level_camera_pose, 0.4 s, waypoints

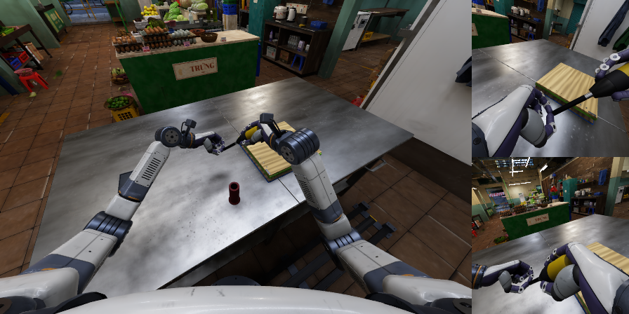R 31 372 427, -70 67 26, 24 -13 96, 27, tips 15 24 124, 24 65 125, 5 66 125, -10 43 56, -22 42 51. L -51 471 456, 71 66 -24, -28 -5 -96, 0, tips 17 -41 106, 19 -54 108, 7 -45 66, -10 -42 58, -22 -41 53. Base. Head 0 48. Camera 599, 0 74 67, 100 0 0
R508593357430567526524487596027t500500500i500500500m500500500r500500500l500500500 L487618364571566476472495404000t500500500i500500500m500500500r500500500l500500500 B500500500 E500500

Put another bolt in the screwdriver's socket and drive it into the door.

R507593357430567527524487596012t504529490i498489496m500487494l501499501 L485620365571566476472495404000t501499500i500503498m500501503r500501503l501501502
